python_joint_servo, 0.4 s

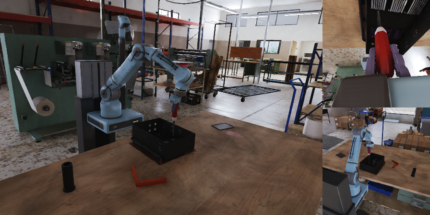R joints -12 39 -3 79 -25 89 -32, 601 93 225, -20 -5 -98, 25 -97 0, 27. Torso joints 482. Base. Camera 1338 -778 559, -67 69 -28, 70 71 4
arm.servo_j([-0.205, 0.672, -0.048, 1.373, -0.444, 1.554, -0.553])
arm.gripper.move(0.027)
torso.move(0.482)
base.move(0.000, 0.000, 0.000)

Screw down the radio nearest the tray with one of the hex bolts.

arm.servo_j([-0.226, 0.672, -0.044, 1.371, -0.441, 1.558, -0.531])
arm.gripper.move(0.000)
